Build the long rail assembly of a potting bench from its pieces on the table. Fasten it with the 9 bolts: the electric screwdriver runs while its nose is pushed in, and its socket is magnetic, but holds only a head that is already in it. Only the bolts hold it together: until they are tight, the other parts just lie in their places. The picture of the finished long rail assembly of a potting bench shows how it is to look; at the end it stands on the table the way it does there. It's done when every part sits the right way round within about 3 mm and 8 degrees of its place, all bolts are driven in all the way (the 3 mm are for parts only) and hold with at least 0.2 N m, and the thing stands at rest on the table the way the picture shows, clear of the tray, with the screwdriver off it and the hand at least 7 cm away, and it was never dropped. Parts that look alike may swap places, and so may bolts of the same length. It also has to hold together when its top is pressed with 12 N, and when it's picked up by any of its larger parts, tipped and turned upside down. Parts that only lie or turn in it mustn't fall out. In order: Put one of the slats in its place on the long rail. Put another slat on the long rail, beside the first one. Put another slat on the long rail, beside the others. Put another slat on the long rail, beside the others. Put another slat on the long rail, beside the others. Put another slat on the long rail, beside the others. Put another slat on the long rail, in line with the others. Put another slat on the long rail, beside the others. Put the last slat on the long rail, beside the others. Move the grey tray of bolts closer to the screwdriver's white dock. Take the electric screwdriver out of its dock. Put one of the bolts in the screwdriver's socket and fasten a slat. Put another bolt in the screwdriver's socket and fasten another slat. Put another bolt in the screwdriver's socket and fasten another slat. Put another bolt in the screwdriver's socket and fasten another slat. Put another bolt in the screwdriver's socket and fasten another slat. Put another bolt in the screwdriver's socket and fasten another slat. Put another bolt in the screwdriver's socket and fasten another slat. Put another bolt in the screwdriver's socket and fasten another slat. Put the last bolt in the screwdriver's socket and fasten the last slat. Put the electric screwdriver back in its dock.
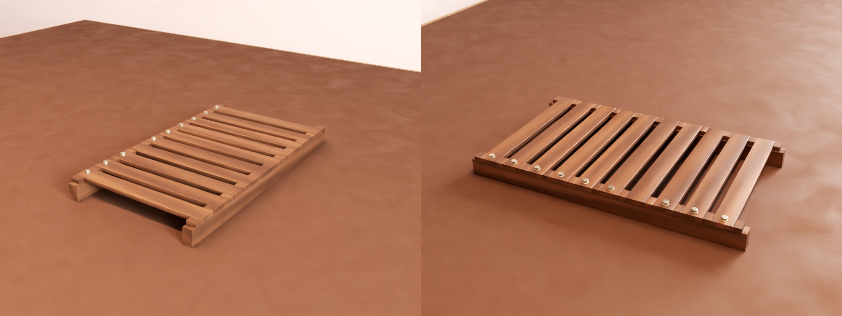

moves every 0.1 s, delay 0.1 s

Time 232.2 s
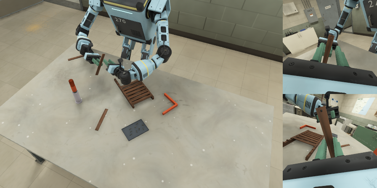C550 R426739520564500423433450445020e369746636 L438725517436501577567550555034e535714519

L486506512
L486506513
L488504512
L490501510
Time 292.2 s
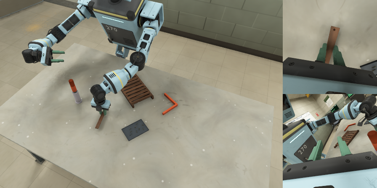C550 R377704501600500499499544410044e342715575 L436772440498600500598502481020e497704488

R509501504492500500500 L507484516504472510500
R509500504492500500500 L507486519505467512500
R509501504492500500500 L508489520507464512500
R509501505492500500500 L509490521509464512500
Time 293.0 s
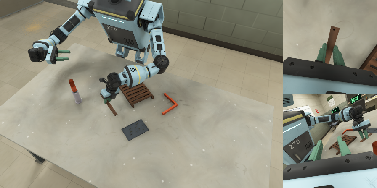C550 R384705504600500499499521402044e342721580 L443760456463593501564525573020e534711491

R508500504492500500500 L506489521517466512500
R508501504492500500500 L507489521519467512500
R509501505492500500500 L508489521521469513500
R509502504492500500500 L509489521522470513500
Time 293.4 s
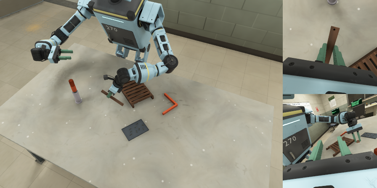C550 R388705506600500499499508400044e343723582 L446755466445584501516509598020e548715497

R508501504492500500500 L507489521524470512500
R508500504492499500500 L503489520525472512500
R508501504492499500500 L497489519526473512500
R509501504492500500500 L491488519528474512500
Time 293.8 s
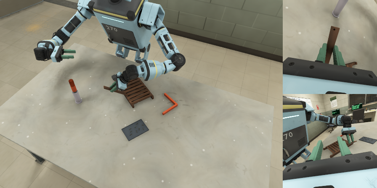C550 R392705508600500500500496400044e344726583 L448750474430571502475473593020e558717504

R509501503492500500500 L486487518529476513500
R508501503492500500500 L482487517530477513500
R508501504492500500500 L480487517531479512500
R509501505492500500500 L481488516532481512500
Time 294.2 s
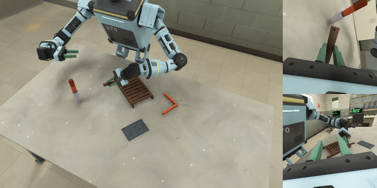C550 R396706510600500499499484401044e345728584 L441744482417555502456431558020e559722508

R509501505492500500500 L481487516533482512500
R509501504492500500500 L481487516534483512500
R509501504492500500500 L482486517535485512500
R508501504492500500500 L482487517535487513500
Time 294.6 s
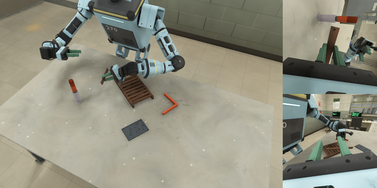C550 R400706512600500499499472404044e347731585 L433738489408538502462408505020e556730512

R508500504492500501500 L482487517536489513500
R508500504492500501500 L482487517537491512500
R509501504492500500500 L482488517537492512500
R508502505492500500500 L483489516535494512500
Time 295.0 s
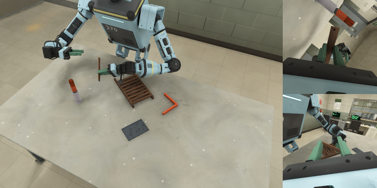C550 R403706513600501499500460408044e348733586 L425733496402518502483415450020e550741520

R507501504493500500500 L485490514532496510500
R506500503494500500500 L488491511526497508500
R505500502496500500500 L491493508519498506500
R503500501498500500500 L495496505511499504500
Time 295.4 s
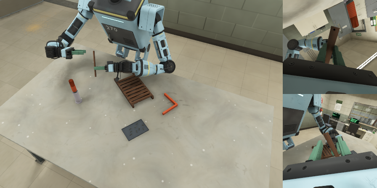C550 R406707515600501499500451413044e350735587 L419729502400503501498444417020e543749527

L498498502505500502500
hold
L500500500
hold
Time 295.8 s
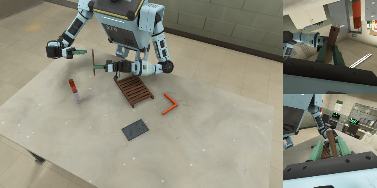C550 R407707515600500499500450413044e350735587 L418728503400500501499450414020e542750528

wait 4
R500500500500500500490
R502501500
R506502499
R511503498
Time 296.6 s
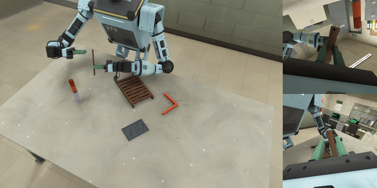C550 R407707515600500499500450413034e350735587 L418728503400500501499450414020e542750528

R514504497
R517505497
R519504497
R517503498
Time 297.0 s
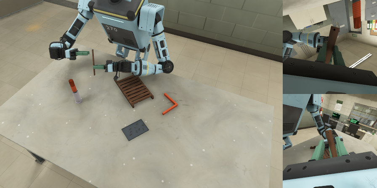C550 R413708514600500499500450413034e352737586 L418728503400500501499450414020e542750528

R514501498499500500500
R510500499
R506500500
hold
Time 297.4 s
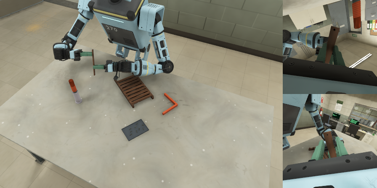C550 R419709513600500499500449414034e355738585 L418728503400500501499450414020e542750528

hold
R500500500
R500500500500500500466
hold
hold
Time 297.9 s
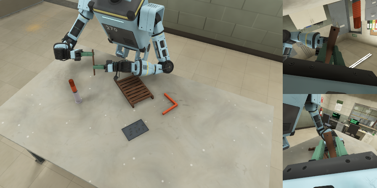C550 R420709513600500499500449414025e355738585 L418728503400500501499450414020e542750528

hold
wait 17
L500500500500500500516
hold
hold
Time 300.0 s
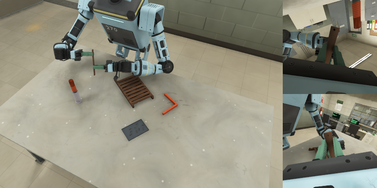C550 R420709514600501500500450414020e355738585 L418728503400500501499450413021e542750528

L500500500
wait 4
R498500500 L502500500500500500510
R495500500 L508500499
R492499500 L514499499
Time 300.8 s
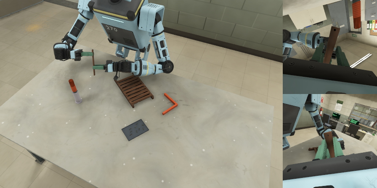C550 R419709513600500499500449414020e355738585 L419728503400500501499450413043e543750529

R490499501 L522496498
R489500501 L529492496
R491500501 L534486493
R494500500 L537481492
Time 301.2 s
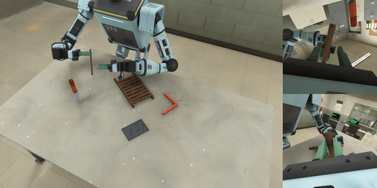C550 R415709514600500499500449414020e353737586 L430725501400500501499450413046e555744529

R499501500e496497501 L539478491
R505502502500500502500 L540477490
R514504504499501507500 L539476489
R523505506499502511500 L537477489
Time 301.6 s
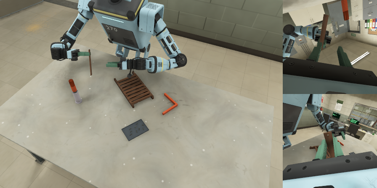C550 R415710514600503499501449414020e352736586 L447716497400500501499450413046e570734531

R533508510498503516500 L531481490
R540511512498503520500 L523486492
R543512512498504522500 L514491494
R544513512497504523500 L507496497
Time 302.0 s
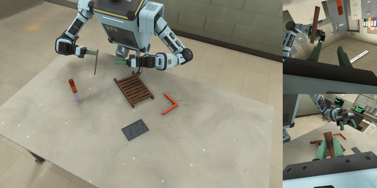C550 R428713518597524495509448415020e350734585 L458709494400500501499450413046e575730534

R543518513497503523500 L502498498
R540523512498503523500
R536529510498503523500 L500500500
R533534509498503523500
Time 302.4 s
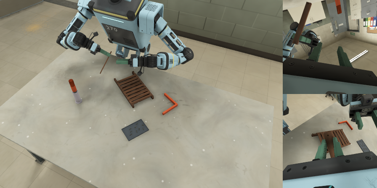C550 R449722524580559488524451416020e353726572 L460707493400500501499450413046e576729534

R530538508498502523500
R528539507498502523500
R528539508498502524500
R528539509499502524500
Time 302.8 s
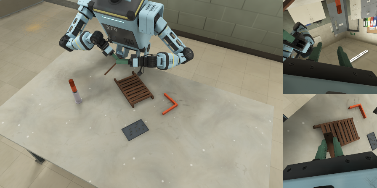C550 R462739527555582484537459417020e367724559 L460707493400500501499450413046e576729535

R527538510499502523500
R524537510499502522500
R521536509499501519500
R517534507500501514500
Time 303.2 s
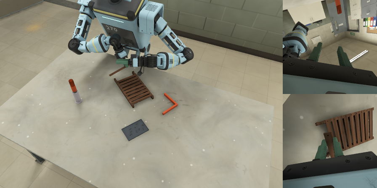C550 R473756532524595481546472416020e388723550 L460707493400500501499450413046e576729534

R511529505500501509500
R506522503500500505500e512503500
R503515501
R500509500
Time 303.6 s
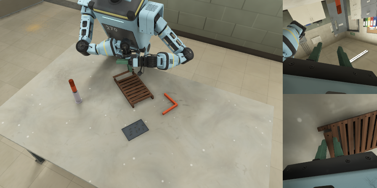C550 R477767533511597481549478416020e395725550 L460707493400500501499450413046e576729535

R500504500500500500500
hold
hold
hold
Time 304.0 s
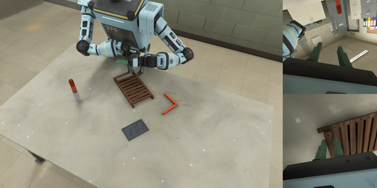C550 R477769533511597481549478416020e395725551 L460707493400500501499450413046e576729535

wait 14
R500501500
R502503501498500499500
R503505502497500498500
R504507503496500498500
R504509502496500498500
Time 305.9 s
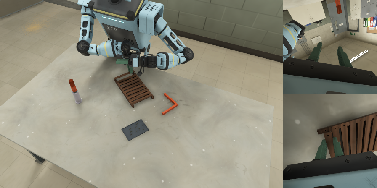C550 R478771534513597478549474416020e395727552 L460707493400500501499450413046e576729535

R502508501
R500506501
R500504501
R500502502
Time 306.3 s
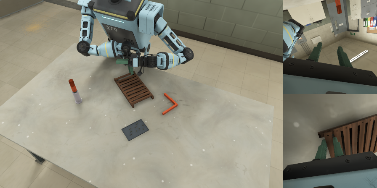C550 R479774535515596475548471417020e394728553 L460707493400500501499450413046e576729535

R499501502501500500500
hold
R499502501503500501500
R500502501503500501500
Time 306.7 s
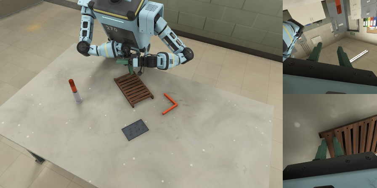C550 R479774535515596476548472417020e395729553 L460707493400500501499450413046e576729535

R500502501503500501500
R500502501502500501500
hold
R500501501501500500500
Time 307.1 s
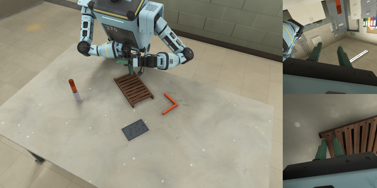C550 R479774535513597479549475416020e395728553 L460707493400500501499450413046e576729535

hold
hold
hold
R500501501501500500514
R500501501501500500507
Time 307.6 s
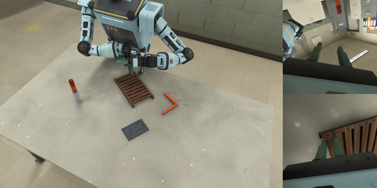C550 R479775535512597480549476416028e396729553 L460707493400500501499450413046e576729535

hold
hold
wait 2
R500499500
hold
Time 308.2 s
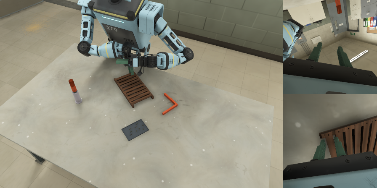C550 R479775535513597480549477416027e396729553 L460707493400500501499450413046e576729535

R499496500500500500519
R499491500
R497484499502500501500e501490493
R495476497505500503500
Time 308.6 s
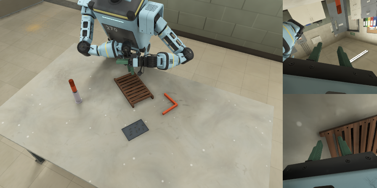C550 R478771535512598481549478416046e395727551 L460707493400500501499450413046e576729535

R493471495507500504500
R493470495508500505500
R493475495507500505500
R495483496505500503500
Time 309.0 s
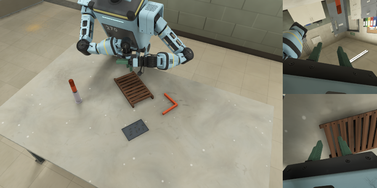C550 R475759533506600492550490414046e398721547 L460707493400500501499450413046e576729535

R497490497503500502500
hold
hold
hold
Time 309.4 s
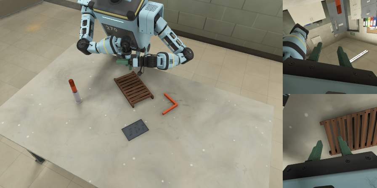C550 R475756532504600494550493414046e398719547 L460707493400500501499450413046e576729535

hold
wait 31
B500505500
B500512500
B500520500
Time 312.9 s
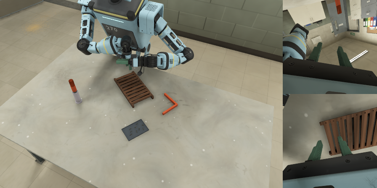C550 R476756532504600494550493414046e400719546 L461707492400500501499450413046e578729534

B501526500
B501530500
B501532500
B501531500
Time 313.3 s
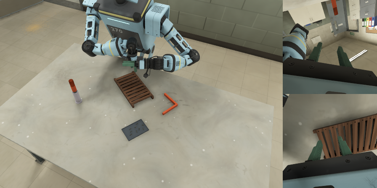C550 R486756526504600494550493414046e408719542 L472707487400500501499450413046e586729529

R500500500 B501527500
B501522500
B501515500
B500507500
